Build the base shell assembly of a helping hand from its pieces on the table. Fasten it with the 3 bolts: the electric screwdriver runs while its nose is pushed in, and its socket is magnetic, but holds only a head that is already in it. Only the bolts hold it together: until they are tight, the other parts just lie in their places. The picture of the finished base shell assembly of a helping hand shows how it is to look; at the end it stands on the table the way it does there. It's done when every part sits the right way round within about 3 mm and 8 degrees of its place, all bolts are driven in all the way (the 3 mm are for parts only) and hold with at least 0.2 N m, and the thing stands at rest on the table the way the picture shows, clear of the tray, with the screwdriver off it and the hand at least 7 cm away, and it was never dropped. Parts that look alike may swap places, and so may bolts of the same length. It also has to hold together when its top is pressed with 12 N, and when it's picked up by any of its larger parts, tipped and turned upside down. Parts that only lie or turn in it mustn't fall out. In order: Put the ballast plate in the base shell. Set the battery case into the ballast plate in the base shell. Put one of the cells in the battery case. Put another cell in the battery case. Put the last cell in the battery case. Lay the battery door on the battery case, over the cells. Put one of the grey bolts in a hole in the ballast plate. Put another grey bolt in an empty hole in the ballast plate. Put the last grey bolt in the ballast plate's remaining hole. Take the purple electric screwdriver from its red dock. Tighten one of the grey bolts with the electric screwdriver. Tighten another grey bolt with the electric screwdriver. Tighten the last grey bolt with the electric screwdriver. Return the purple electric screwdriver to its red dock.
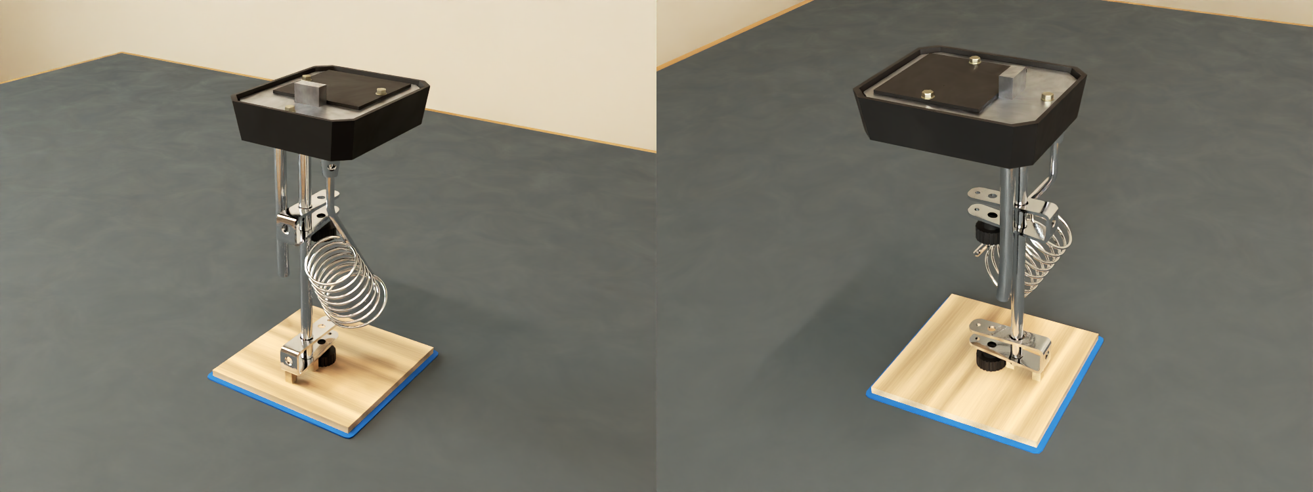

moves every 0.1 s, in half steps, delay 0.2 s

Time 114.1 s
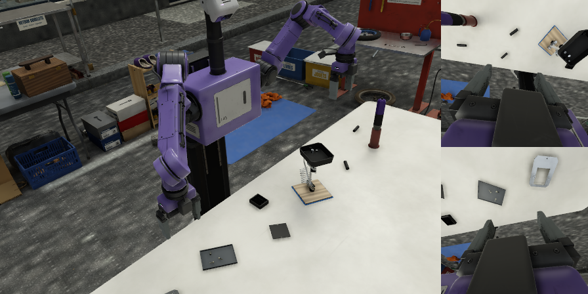C533 R456683428494600506423500436094e455590498 L603651559499600499426499433094e582595640

R481616429486510493500e386592425
R479608425481514489500e386598437
R471598422479520485500e390602452
R465586423477524484500e397600466
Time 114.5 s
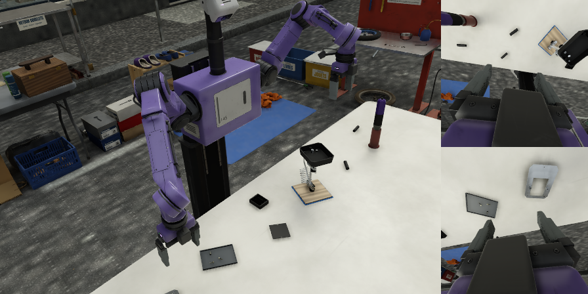C533 R454701419495600505422499438094e440602485 L603651559499600499426499433094e582595640

R458574430476526486500e406594477
R455562438477526487500e419582488
R457550449479524488500e433568495
R461536461484520492500e450554499
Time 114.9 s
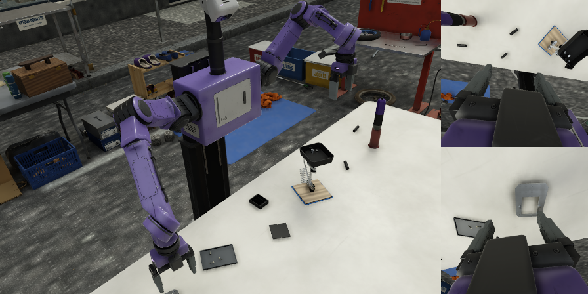C533 R449715407502600495415499447094e424617478 L603651559499600499426499433094e582595640

R474524475489514495500
hold
hold
hold
